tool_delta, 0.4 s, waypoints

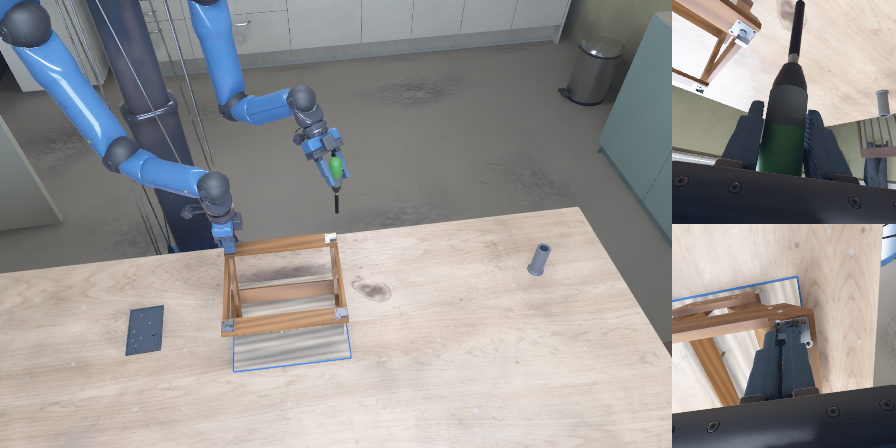R -315 1077 899, -1 100 0, -12 0 99, 7. L -22 950 1027, 40 76 -51, 79 1 62, 38. Base. Camera 2051, -2 74 67, 100 3 0

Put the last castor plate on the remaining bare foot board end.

R500500504500501500493 L500500499501500501491 B500500500
